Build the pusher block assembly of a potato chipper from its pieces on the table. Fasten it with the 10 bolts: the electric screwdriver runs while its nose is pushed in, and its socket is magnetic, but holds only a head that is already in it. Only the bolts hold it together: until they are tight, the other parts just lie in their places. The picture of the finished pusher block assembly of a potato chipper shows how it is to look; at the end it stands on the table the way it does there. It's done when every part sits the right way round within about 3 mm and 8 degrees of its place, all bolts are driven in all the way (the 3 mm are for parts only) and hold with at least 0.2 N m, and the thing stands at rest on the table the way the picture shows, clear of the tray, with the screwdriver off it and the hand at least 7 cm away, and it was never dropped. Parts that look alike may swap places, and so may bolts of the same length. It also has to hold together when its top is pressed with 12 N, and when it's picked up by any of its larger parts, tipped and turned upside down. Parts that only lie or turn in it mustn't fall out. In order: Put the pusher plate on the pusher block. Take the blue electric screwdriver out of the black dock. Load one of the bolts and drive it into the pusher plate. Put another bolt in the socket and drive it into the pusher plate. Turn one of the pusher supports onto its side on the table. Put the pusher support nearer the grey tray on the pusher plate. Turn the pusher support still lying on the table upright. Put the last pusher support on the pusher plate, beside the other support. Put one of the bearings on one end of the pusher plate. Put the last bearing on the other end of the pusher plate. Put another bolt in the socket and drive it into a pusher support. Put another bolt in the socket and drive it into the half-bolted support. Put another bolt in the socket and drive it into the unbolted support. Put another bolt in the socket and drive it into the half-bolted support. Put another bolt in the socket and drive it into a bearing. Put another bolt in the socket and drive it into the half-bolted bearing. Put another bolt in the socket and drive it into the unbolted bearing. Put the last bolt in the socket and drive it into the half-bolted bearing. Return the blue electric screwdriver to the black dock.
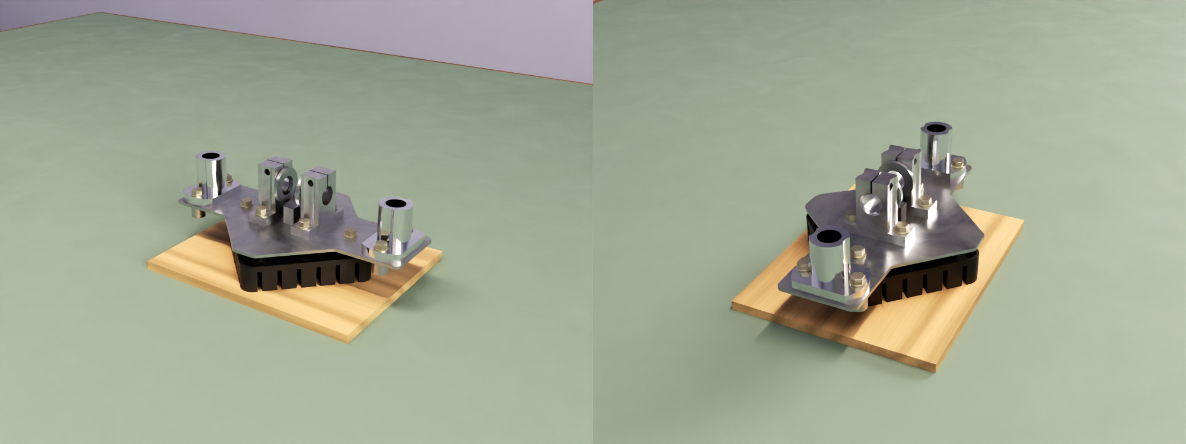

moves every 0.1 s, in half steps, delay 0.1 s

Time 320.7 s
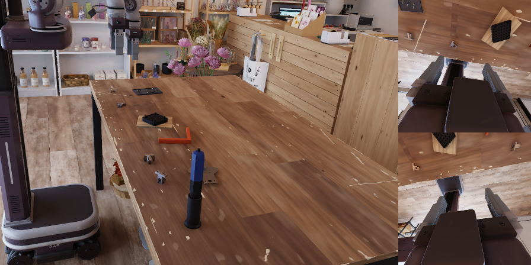C524 R425583615500600500536500407094e389466616 L430602681499600500536500407094e387491691

R497498500 L497498500
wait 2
R497498503
hold
L497498503
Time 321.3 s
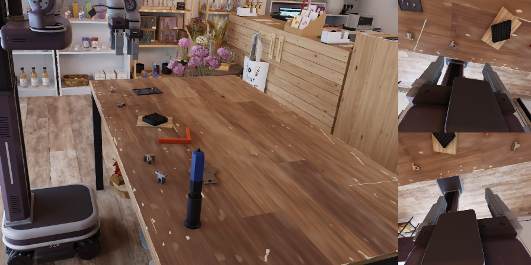C524 R425583615500600500536500407094e389466616 L430602681499600500536500407094e387491691

hold
hold
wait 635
B500498500
B502491500
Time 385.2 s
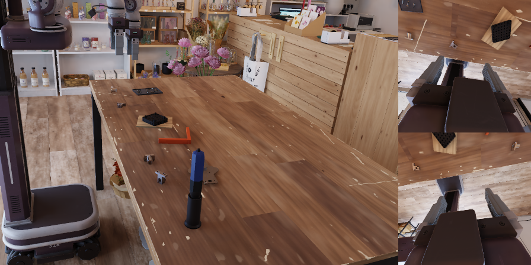C524 R425583615500600500536500407094e389466615 L430602681499600500536500407094e387491691

B504480500
B507469501
B509458501
B510450500
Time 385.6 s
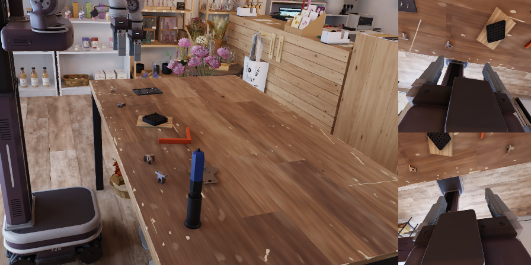C524 R432582605500600500536500407094e396466605 L436602671499600499536500407094e394491680

B511443500
B512439501
B513436501
B513437501
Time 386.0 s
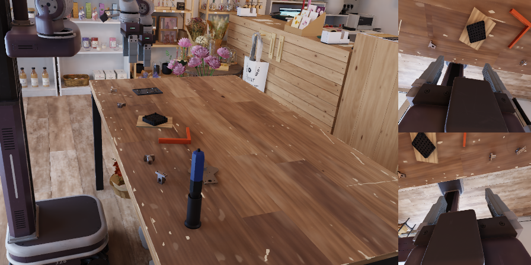C524 R446583583500600500536500407094e409466583 L450602649499600500536500407094e407491659

B513438501
B512443501
B510449501
B508458500
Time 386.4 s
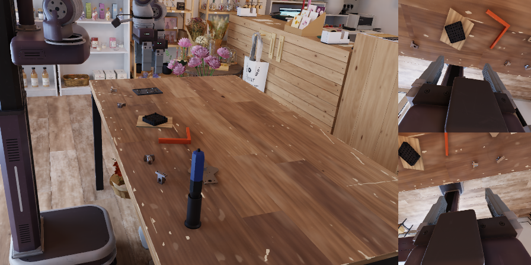C524 R460583562499600500536500407094e423466563 L464602628499600500537500407094e420491638

B507467500
B505478500
B502490500
hold
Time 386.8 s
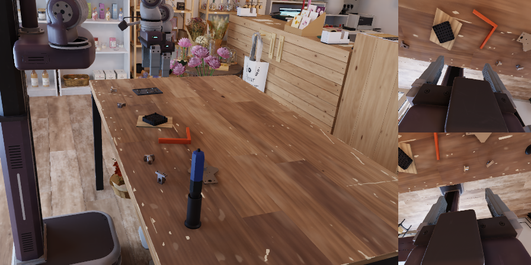C524 R465583553499600500536500407094e428466554 L470602619499600500537500407094e426491629

hold
hold
hold
hold
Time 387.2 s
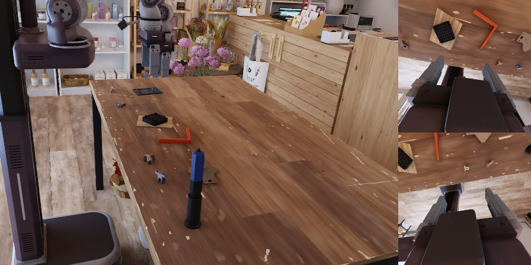C524 R465582554500600500536500407094e428466554 L469602620499600500537500407094e426491629

hold
hold
hold
hold
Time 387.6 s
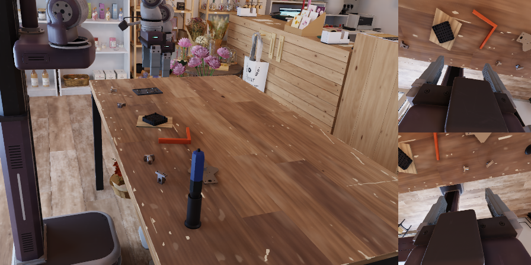C524 R465583554500600500536500407094e428466554 L469602620499600500537500407094e426491629

hold
hold
hold
R500502500500500500460 L494498506
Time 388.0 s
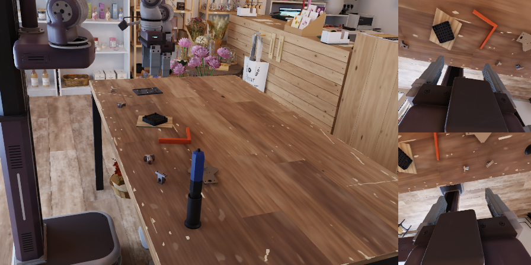C524 R465583553500600500536500407094e428466554 L469602620499600500537500407094e426491629

R506510500500500500460 L487498516
R516524496500502500460 L476498532
R533544493500502500480 L466498554
R548560489499502499500 L453498572
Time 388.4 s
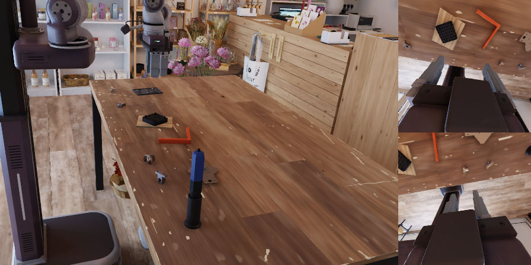C524 R469588552499600500535501407034e436470553 L465602626499600500536500407094e424488633

R559570486499504499500 L439498589
R565576483 L429496599
R565580483500504497500 L423492599
R562582483500504497500 L423490596
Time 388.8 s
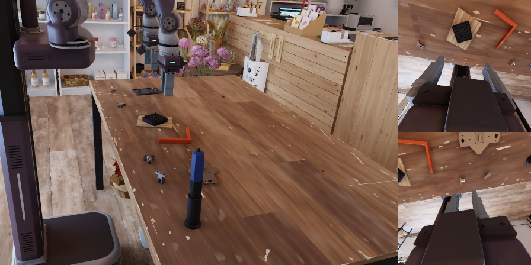C524 R483605549498600500533501406034e454484551 L452601646500600499537499407094e418483645

R561586482500504497500 L426492596
R562590480500504497500 L432494596
R562590480 L436496595
R565592480499504496500 L435494596
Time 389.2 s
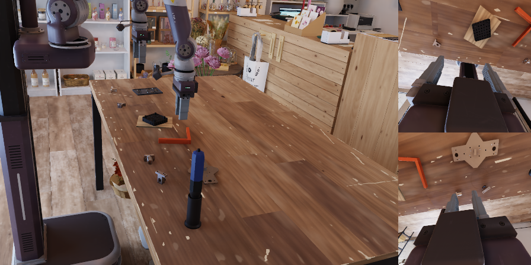C524 R496624545498600501531501405034e468503548 L438600665500600499537499407094e410479657

R567588482499504496500 L429494596
R565582483499504496500 L423494596
R555576485 L423494599
R541566487500502497500 L426494599
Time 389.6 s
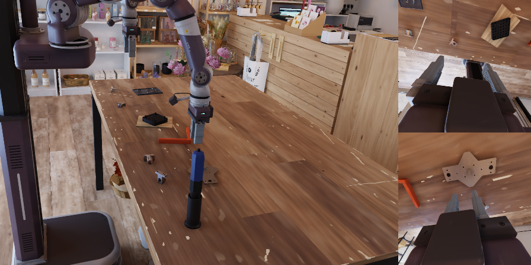C524 R510642541499600500528500404034e476524545 L423599685500600498537498407094e401477670

R525556492 L426494602
R513542496 L428494597
R506528497 L433492592
R501514499 L445494575
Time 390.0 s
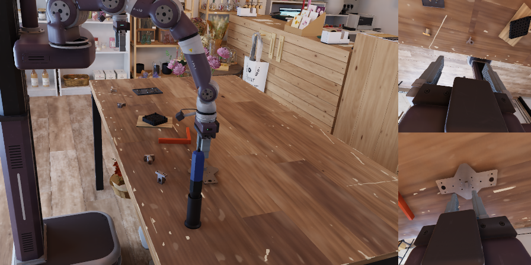C524 R513652540499600500528501404034e478535544 L409598705501600498536498407094e391478680

L463496551
R499500499 L480498528
L491498511
hold
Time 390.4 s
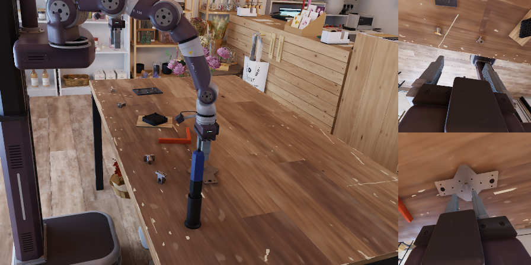C524 R514653540500600500528500404034e478536544 L404598713500600499537499407094e388479684

L499498501
hold
hold
hold
hold
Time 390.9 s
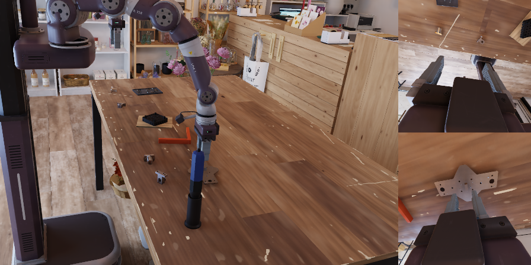C524 R514653540500600500528500404034e478536544 L404597713500600499537499407094e388479684

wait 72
R500500500500500500487
R501506499
R501514496500502500500
R503522494
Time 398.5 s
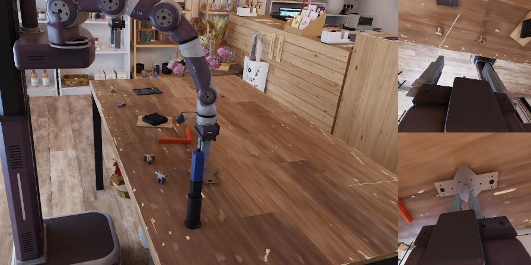C524 R514654540500600500527500404021e478538544 L404597713500600499537499407094e388479684

R507526496
R508528497499500499500
R506526497
R501522499
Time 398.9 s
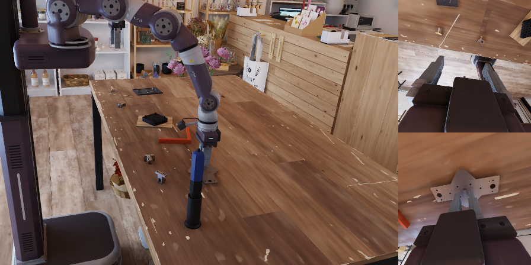C524 R516660539500600500527500404021e478545544 L404597713500600499537499407094e388479684

R500516500
R500510500
R499506499
hold
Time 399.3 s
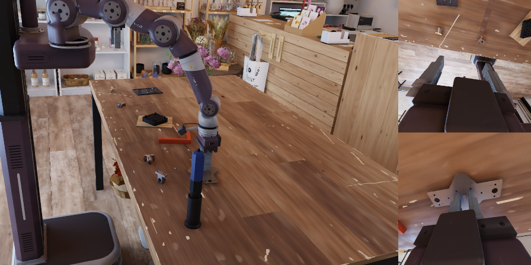C524 R516664539500600500527500404021e477549544 L404597713500600499537499407094e388479684

hold
hold
hold
R497498500500502500479
hold
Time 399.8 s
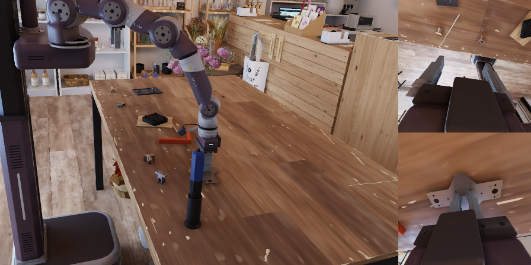C524 R516664539500600500526500403007e477549544 L404597713500600499537499407094e388479684

R499498499500500500500
hold
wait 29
R499494501
R499486499
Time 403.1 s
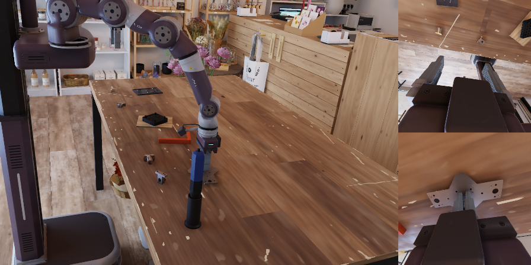C524 R516664539500600500526500403007e477549544 L404597713500600499537499407094e388479684

R497474500
R496458504500502500500
R491450517500508500500
R483454534500516500500
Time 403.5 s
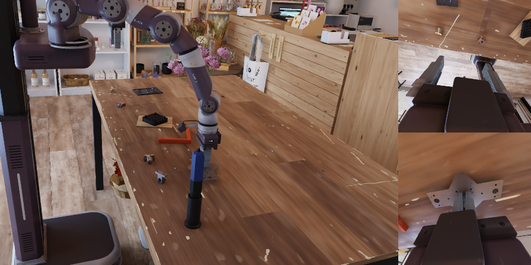C524 R516658540500600499525499403007e478540545 L404597713500600499537500407094e388479684

R472464557500526500500
R457480579501536501500
R449486593501542501500
R443488599501546501500
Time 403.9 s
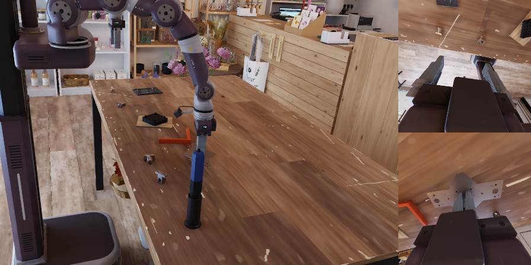C524 R509652553500600499503499400007e477532555 L404597713500600499537500407094e388479684

R445486600501546501500
R446490602501546501500
R446492602501548501500
R445490603501548501500
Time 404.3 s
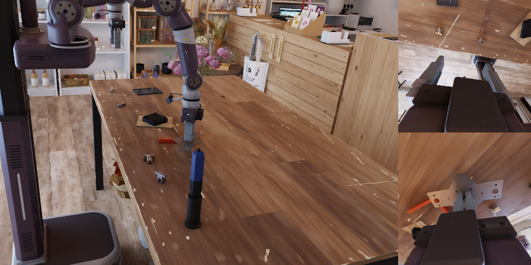C524 R498650575500600499469499405007e473527572 L404597713500600499537499407094e388479684

R446488599503546500500
R449490596503546500500
R450492595501546501500
R447494595501546501500
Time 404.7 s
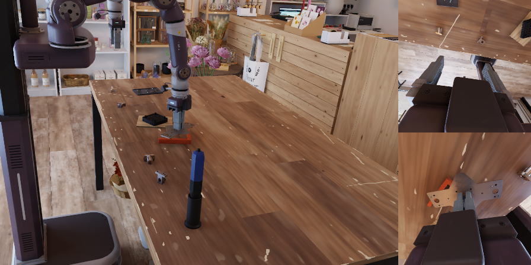C524 R487648596500600500439500421007e467524588 L404598713500600499537499407094e388479684

R449492596501546501500
R450490597501546501500
R453490597501546501500
R453494600500548500500
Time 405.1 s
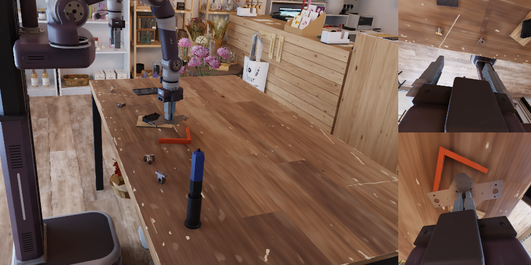C524 R477647616499600499416499446007e457524603 L404598713500600499537499407094e388479684

R452498602501548499500
R449498599503546500500
R452500590501542501500
R459508575501534501500
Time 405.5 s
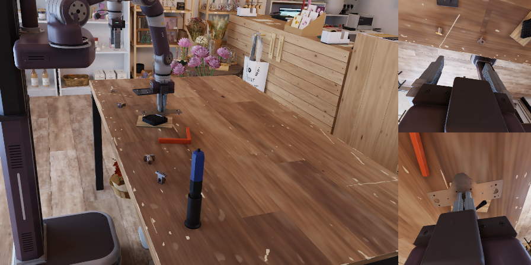C524 R467647637500600499403499477007e447527615 L404598713500600499537499407094e388479684

R470516555503526500500
R483526531503516500500
R491528511
R496524501
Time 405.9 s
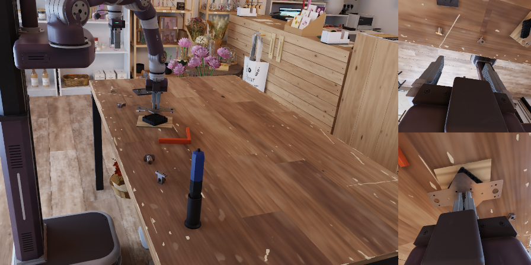C524 R461651647499600500400499494007e443534619 L404598713500600499537499407094e388479684

R499514499
hold
hold
hold
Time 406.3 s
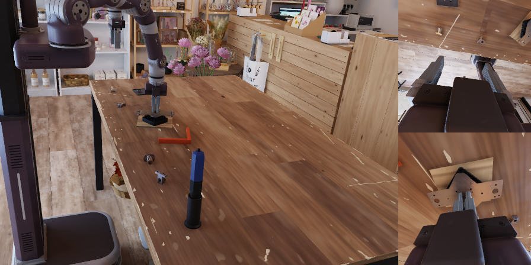C524 R461654647499600500400499493007e443536619 L404598713500600499537499407094e388479684

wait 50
R499500496
R500504494500502500500
R500506494
R500506494
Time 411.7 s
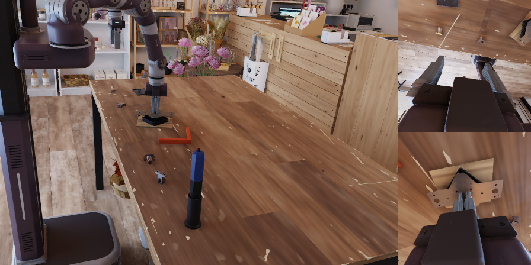C524 R461656647499600500400499494007e443537619 L404598713500600499537499407094e388479684

R500508494
R499508496
R497506497
R497502497
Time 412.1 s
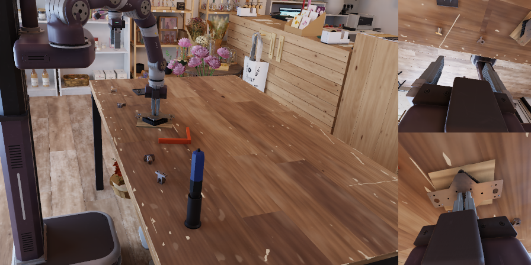C524 R461658646499600500400499494007e443539618 L404598713500600499537499407094e388479684

R499500496
hold
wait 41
R499498499500502500500
hold
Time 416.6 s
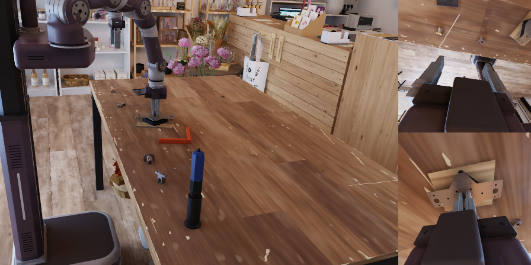C524 R461658646499600500400499494007e443539618 L404598713500600499537499407094e388479684

R497500497
hold
R499500499
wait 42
R499500501
R499500501500498500500
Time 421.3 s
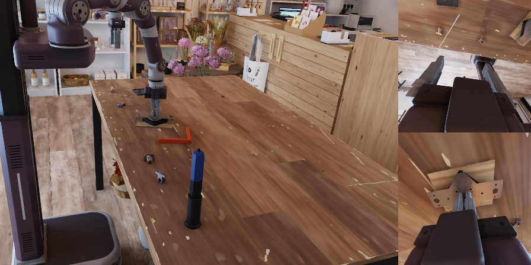C524 R461658646499600500400499495007e443539619 L404598713500600499537499407094e388479684

hold
hold
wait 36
R499500499500500500514
R499500499500500500511
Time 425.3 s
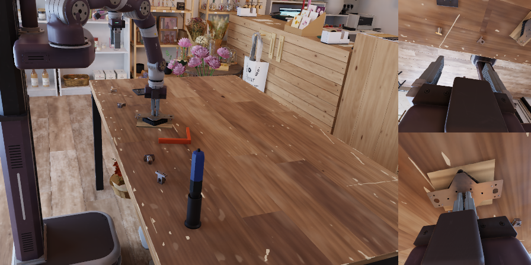C524 R461658647499600500400499494016e443539619 L404598713500600499537499407094e388479684

hold
hold
R499496499
hold
R499496499
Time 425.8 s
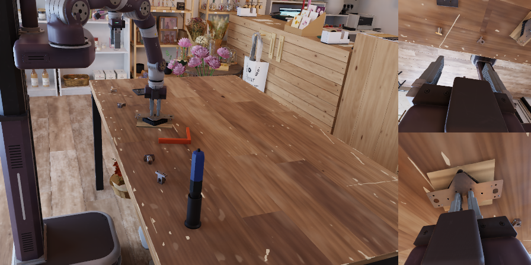C524 R461658647499600500400499494018e443539619 L404598713500600499537499407094e388479684

R500492497
R500486497
R501472496
R503454497
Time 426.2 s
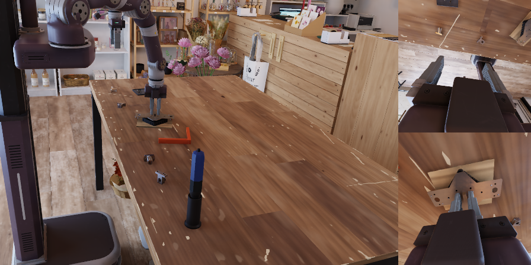C524 R461656647499600500400499494018e443536619 L404598713500600499537499407094e388479684

R500440497
R497430497
R497438497
R500454500
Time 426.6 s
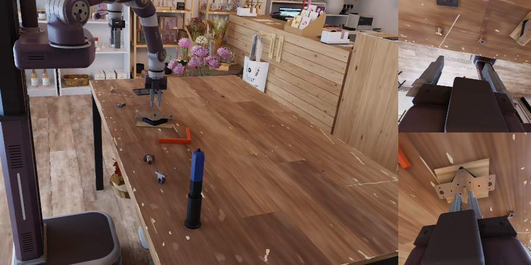C524 R461643647500600500400500494018e442524617 L404598713500600499537499407094e388479684

R500476497
hold
hold
hold
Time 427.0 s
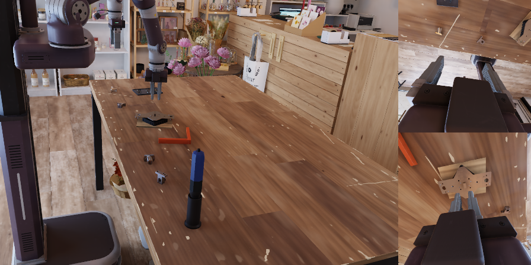C524 R461639646499600500400499494018e442522617 L404598713500600499537499407094e388479684

R499498499
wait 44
B505495500
B514484500
B524472500
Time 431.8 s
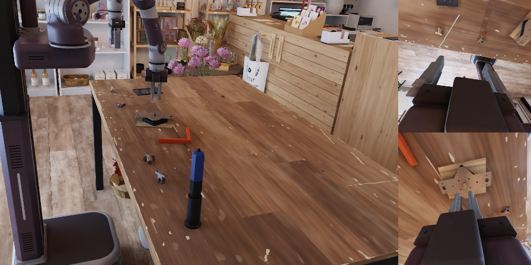C524 R462639646500600500400500494018e446522615 L405598713500600499537499407094e392479682

B530465499
R510502493501500501500 B532464499
R501500499 B529468500
B519478500
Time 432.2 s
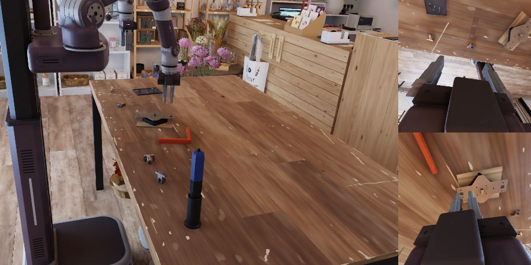C524 R481639636499600500400499495018e463522606 L424597702499600500536500407094e409479673

B508490500
hold
hold
hold
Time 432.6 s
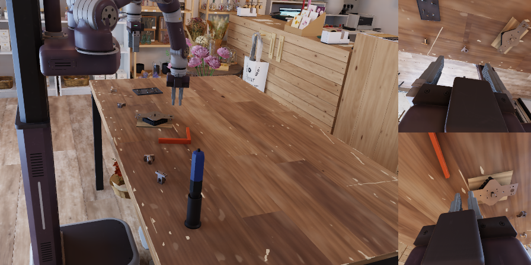C524 R484639634500600500400500494018e465521605 L426597701500600499536499407094e411479671

hold
hold
hold
hold
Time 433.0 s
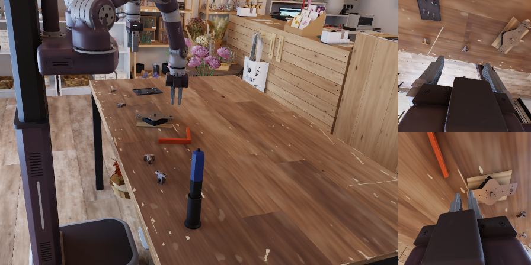C524 R485639634499600500400499494018e465522604 L428598701499600499536499407094e411479671

hold
L497498497
hold
hold
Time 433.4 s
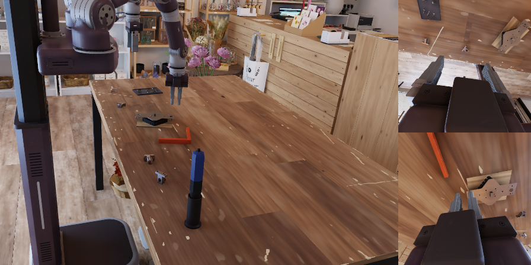C524 R484639634500600500400500494018e465522605 L427598701500600499537499407094e411479671

R500498494500498500538
R500494483500492500500
R503490466500482500500
R506486441500470500500
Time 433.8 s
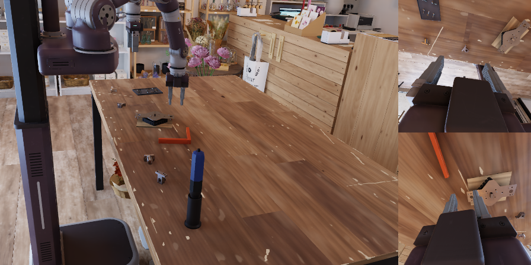C524 R485639632499600500400499490056e466520603 L427598701500600499536499407094e411479672

R510484419500458500500
R513480400500446500500
R512476390500442500500
R510472385500442500500
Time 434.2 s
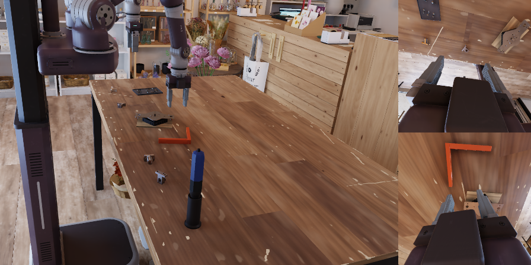C524 R487635615499600501409500458056e471511593 L427598701500600499536499407094e411479672

R510472383500440500500
R513472380499438499500 L499498499
R514474381497440500500
R517472381499440501500
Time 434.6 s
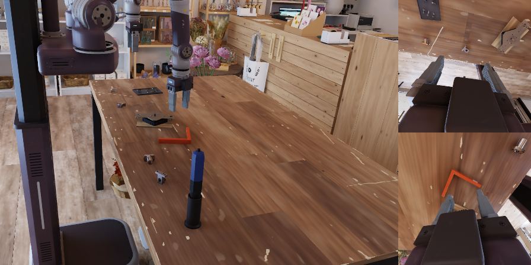C524 R490629590500600501436501423056e478503578 L427598701500600499536499407094e411479672

R517472384499440501500
R517474384499440499500
R514476384499440499500
R513476383500440500500e504480408
